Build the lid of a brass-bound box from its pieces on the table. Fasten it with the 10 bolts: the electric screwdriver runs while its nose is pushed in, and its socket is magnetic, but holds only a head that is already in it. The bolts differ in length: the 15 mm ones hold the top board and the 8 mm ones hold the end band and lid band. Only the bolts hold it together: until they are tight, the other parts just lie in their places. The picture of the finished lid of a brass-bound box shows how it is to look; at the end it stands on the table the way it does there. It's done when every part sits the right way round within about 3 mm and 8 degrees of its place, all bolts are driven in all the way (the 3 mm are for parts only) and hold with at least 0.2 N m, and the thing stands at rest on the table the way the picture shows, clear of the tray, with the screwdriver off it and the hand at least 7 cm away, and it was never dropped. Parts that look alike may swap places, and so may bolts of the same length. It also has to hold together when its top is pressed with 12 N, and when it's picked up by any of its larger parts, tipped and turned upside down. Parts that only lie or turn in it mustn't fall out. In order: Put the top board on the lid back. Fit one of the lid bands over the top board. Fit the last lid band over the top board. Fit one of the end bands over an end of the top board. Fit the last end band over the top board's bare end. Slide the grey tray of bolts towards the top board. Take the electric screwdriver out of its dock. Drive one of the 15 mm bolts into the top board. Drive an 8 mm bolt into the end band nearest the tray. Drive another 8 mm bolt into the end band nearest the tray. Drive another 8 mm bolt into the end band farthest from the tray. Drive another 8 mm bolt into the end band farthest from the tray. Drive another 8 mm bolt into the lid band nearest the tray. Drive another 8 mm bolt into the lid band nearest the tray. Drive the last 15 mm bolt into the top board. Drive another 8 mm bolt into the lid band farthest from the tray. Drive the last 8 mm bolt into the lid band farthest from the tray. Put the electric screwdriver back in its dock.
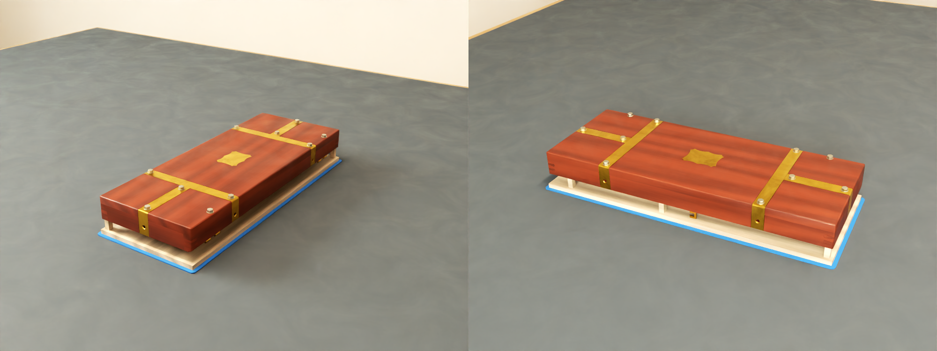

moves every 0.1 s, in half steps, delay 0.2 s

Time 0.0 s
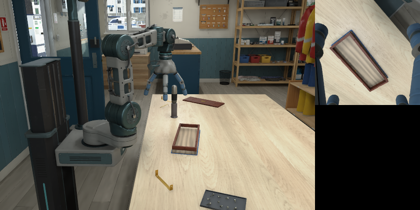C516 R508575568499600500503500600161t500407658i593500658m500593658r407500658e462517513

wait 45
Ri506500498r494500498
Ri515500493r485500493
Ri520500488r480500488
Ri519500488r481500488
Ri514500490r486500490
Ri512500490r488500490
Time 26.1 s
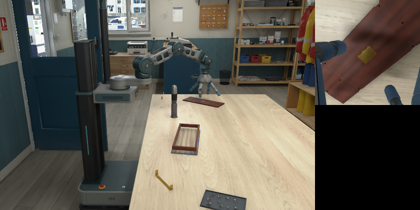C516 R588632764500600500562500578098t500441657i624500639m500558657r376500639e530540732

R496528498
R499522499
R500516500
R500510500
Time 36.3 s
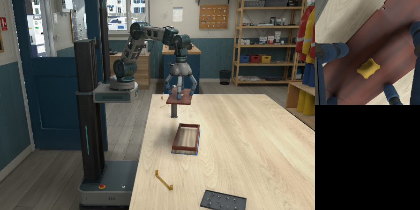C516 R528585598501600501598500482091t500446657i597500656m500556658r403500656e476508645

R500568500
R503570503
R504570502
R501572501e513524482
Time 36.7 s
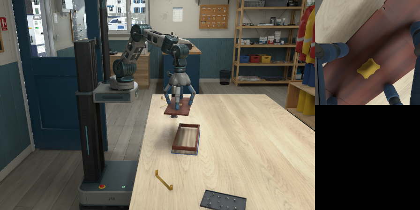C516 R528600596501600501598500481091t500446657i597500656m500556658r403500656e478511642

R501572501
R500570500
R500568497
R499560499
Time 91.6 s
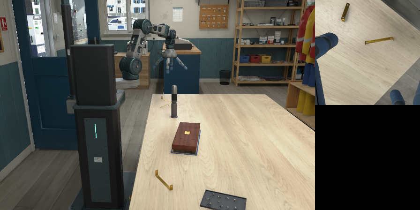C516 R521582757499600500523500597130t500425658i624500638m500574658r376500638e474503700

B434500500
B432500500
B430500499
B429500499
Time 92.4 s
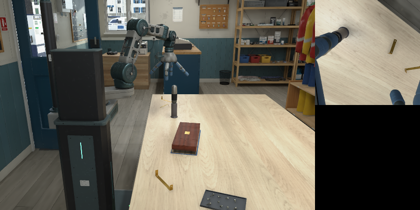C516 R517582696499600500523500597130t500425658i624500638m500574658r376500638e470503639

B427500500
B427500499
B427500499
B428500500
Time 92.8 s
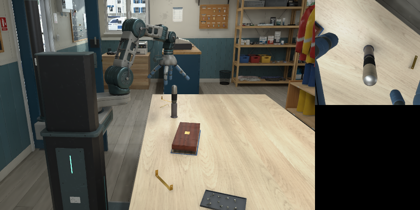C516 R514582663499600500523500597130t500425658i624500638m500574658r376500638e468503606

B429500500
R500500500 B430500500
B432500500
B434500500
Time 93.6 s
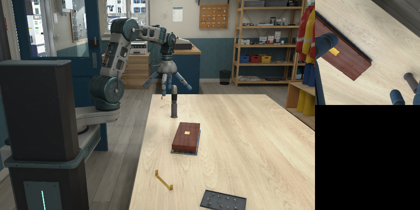C516 R510582602499600500523500597130t500425658i624500638m500574658r376500638e464502546

B447500500
B450500500
B453500500
B457500500
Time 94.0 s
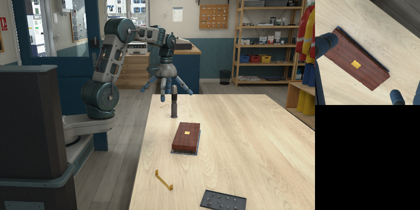C516 R509582577499600501523500597130t500425658i624500638m500574658r376500638e462502522

B461500500
B464500500
B468500500
B473500499
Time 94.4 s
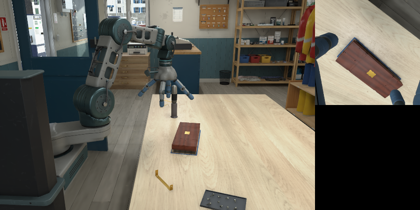C516 R507582558499600501523500597130t500425658i624500638m500574658r376500638e461502504

B477500499
B481500500
B485500500
B490500500
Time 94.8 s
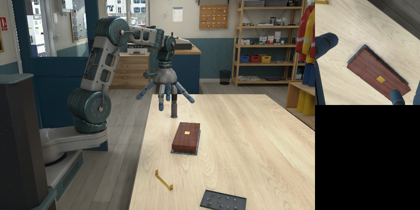C516 R507582547499600500523500597130t500425658i624500638m500574658r376500638e460502493

B494500500
hold
hold
hold
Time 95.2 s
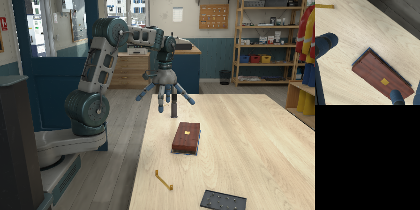C516 R506582543499600501523500597130t500425658i624500638m500574658r376500638e460502490

hold
hold
hold
hold
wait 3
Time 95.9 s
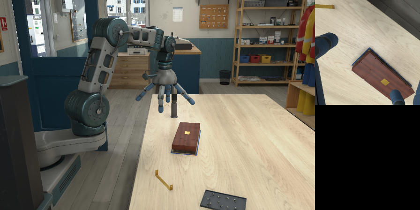C516 R506582543499600500523500597130t500425658i624500638m500574658r376500638e460502490

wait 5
R499506490500496500500
R498518477500492500500
R497534456500484500500
R497548438500478500500
R496556425500472500500
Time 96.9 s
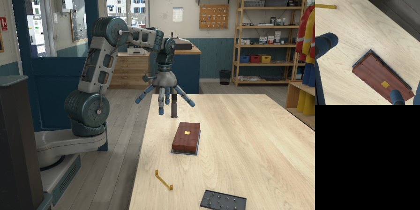C516 R506586538499600500517500599130t500425658i624500638m500574658r376500638e459502487

R494560421500470500500
R492560418500470500500
R492558418500472500500
R492558418500472500500
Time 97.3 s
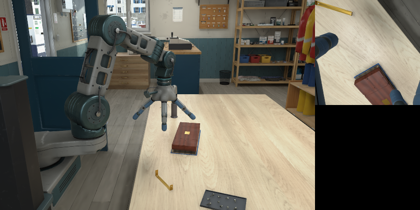C516 R505599521499600500496500600130t500425658i624500638m500574658r376500638e459500477

R493558416500470500500
R493558416500470500500
R494556418500472500500
R496556422500472500500
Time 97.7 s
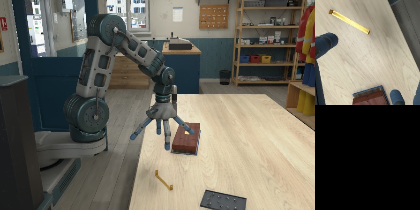C516 R503611504499600500474499596130t500425658i624500638m500574658r376500638e460500469

R496556425500472500500
R496548440500478500500
R497536462499488499500
R498522483499494499500
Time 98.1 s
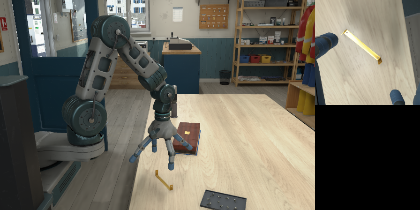C516 R503623488498600501455499589130t500425658i624500638m500574658r376500638e465502464

hold
hold
R500500500
hold
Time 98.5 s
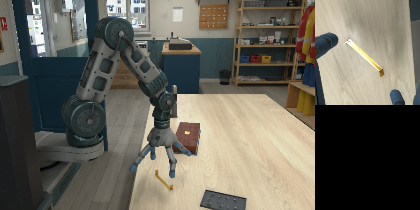C516 R502626486499600500453499588130t500425658i624500638m500574658r376500638e467502464

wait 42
R500504500
R503518503
R505530506
R507540507
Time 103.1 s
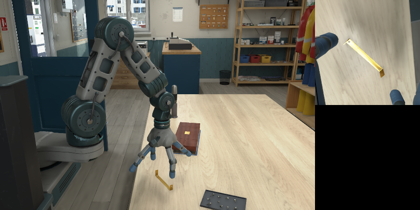C516 R503628486499600500453499588130t500425658i624500638m500574658r376500638e468503465

R508542506500498500500
R507538504
R507532504
R504526504
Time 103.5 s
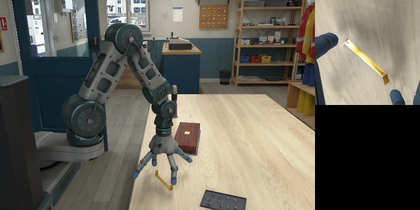C516 R504636487498600500452499588130t500425658i624500638m500574658r376500638e475508469

R501524501
R500522500
R500516500
R500508500
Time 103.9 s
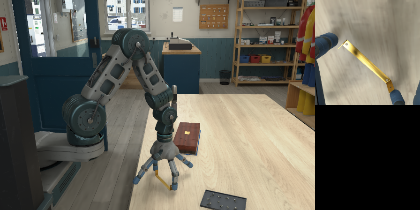C516 R505642488499600500452499588130t500425658i624500638m500574658r376500638e479511472

hold
hold
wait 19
Rt500512500m500489500
hold
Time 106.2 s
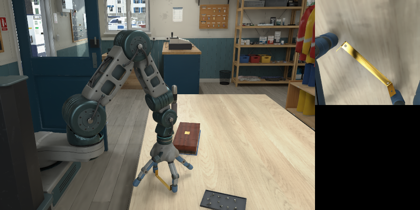C516 R505643488499600500452499588130t500425658i624500638m500574658r376500638e479512472

Rt500511500m500489500
Rt500500499m500499500
Rt500503500i499500501m500494500r502500502
Ri497500503m500493500r505500504
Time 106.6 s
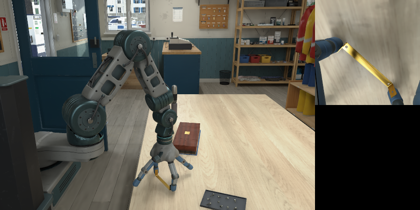C516 R505643488499600500452499588115t500434657i624500638m500568658r376500638e479512472

Rt500505500i496500504m500492500r506500506
Rt500505500i494500505r507500506
Ri493500505r507500505
Ri493500505r504500503
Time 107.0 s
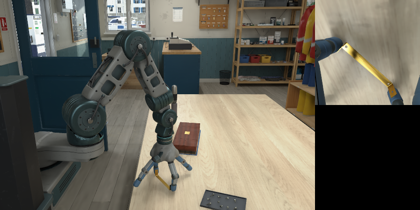C516 R505643488499600500452499588114t500435657i620500642m500567657r382500643e479512472

Ri494500504r503500502
Ri496500503r505500503
Ri497500503
Ri497500502r505500503
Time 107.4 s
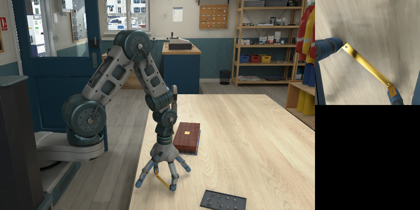C516 R505643488499600500452499588114t500435657i612500647m500567657r388500647e479512472

Ri495500503r503500502
hold
hold
hold
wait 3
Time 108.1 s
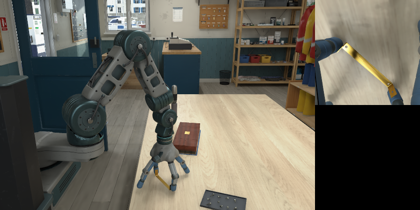C516 R505643488499600500452499588114t500435657i607500650m500567657r393500651e479512472

hold
R500494500
R500478500
R500460500
R500446500e463472472
R500440500500502500500
R500438503500506500500
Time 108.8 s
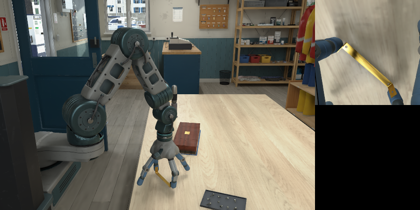C516 R505637488499600500452499588114t500435657i607500650m500567657r393500651e474507469

R500446511500516503500
R502466523501534504500
R506482533501550504500
R507492543501560504500
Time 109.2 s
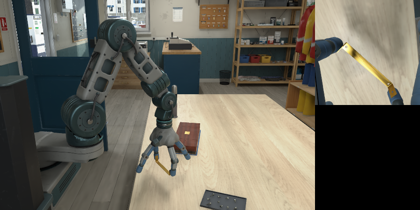C516 R505625489499600500460499592114t500435657i607500650m500567657r393500651e467503466

R505498547501566504500
R505500547501568507500
R505500547503566506500
R505502547501566504500
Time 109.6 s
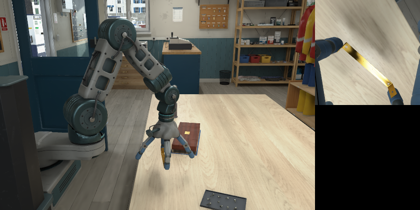C516 R506623499496600502505498600114t500435657i607500650m500567657r393500651e469504472

R504502545501568504500
R505500547504568504500
R504500545504568504500
R505500544503568503500
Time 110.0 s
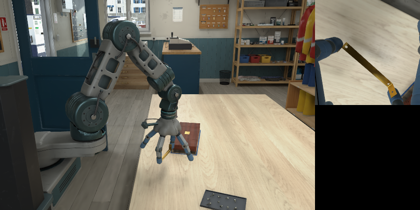C516 R507623509494600506552498585114t500435657i607500650m500567657r393500651e471505478

R504502545504568502500
R504502545504568502500e499504520
R504500545504568502500
R503498547506568500500
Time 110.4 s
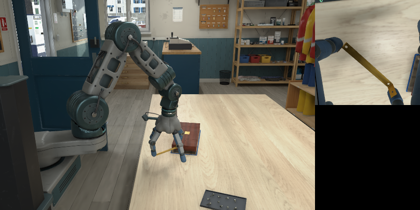C516 R508624519496599511587498549114t500435657i607500650m500567657r393500651e471506484

R501498548506568500500
R501498545506568500500
R503500544507568499500
R503500547506568497500
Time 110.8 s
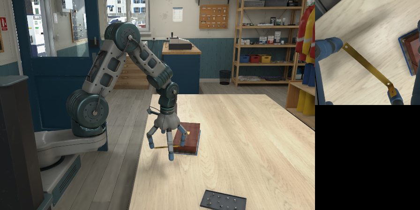C516 R509623529502599515600498500114t500435657i607500650m500567657r393500651e469506490

R501500548504566499500
R504500548504568499500
R505500547506568497500
R504500548506566497500
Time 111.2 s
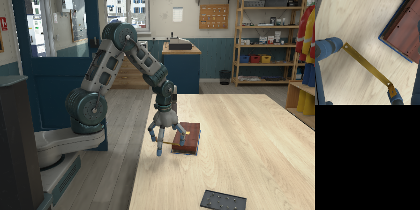C516 R510623539510598515588499452114t500435657i607500650m500567657r393500651e465507498

R503506541504558499500
R502518526501536499500
R500524511501516499500
R500514503
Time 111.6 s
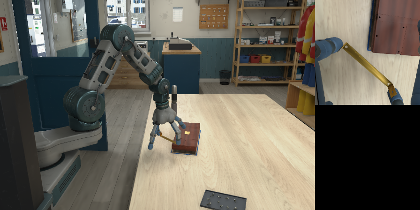C516 R511624548517598512558500418114t500435657i607500650m500567657r393500651e463509507

hold
hold
hold
hold
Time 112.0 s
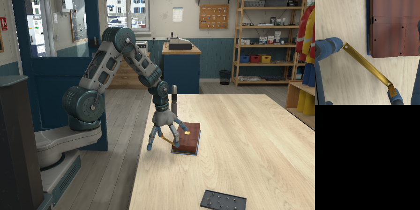C516 R511627548518598512555500416114t500435657i607500650m500567657r393500651e464510508

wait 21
R500502500
R501514501
R504524502
R506528503
R506522503
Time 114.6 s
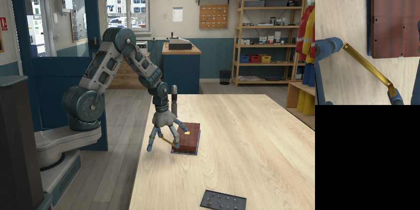C516 R512630549518598512555500416114t500435657i607500650m500567657r393500651e465511509

R510512505
R515504508
R517500509
R517498512t500506500m500492500
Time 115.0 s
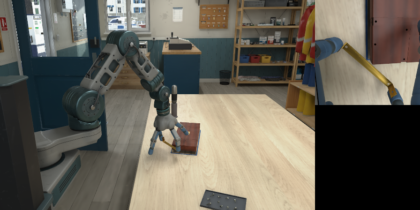C516 R514633550518598512555500416111t500436657i607500650m500565657r393500651e468514511

R512496510t500506500
R510492507m500493500
R507490504m500492500
R510492505m500492500
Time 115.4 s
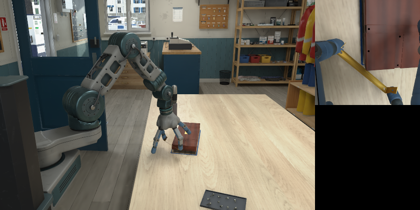C516 R516632552518598512555500416107t500438657i607500650m500564658r393500651e468515511

R512498508
R515502508
R515504510
R515506510
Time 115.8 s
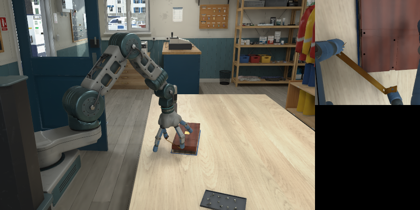C516 R519631553518598512555500416107t500438657i607500650m500564658r393500651e469516512

R514508509
R511508506
R506512503
R500514500
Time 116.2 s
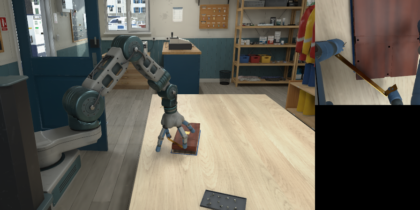C516 R522633555518598512555500416107t500438657i607500650m500564658r393500651e471519513

R494514497
R490512495
R490512495
R492512497
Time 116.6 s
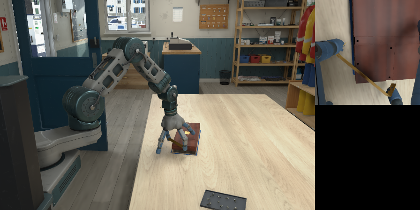C516 R521635555518598512555500416107t500438657i607500650m500564658r393500651e472520514

R494508497
R493504496
R492502494
R492502494
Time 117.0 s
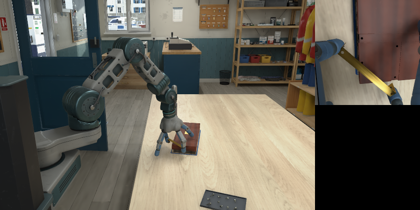C516 R520637554518598512555500416107t500438657i607500650m500564658r393500651e472520514

R493500496
R493500496
hold
hold
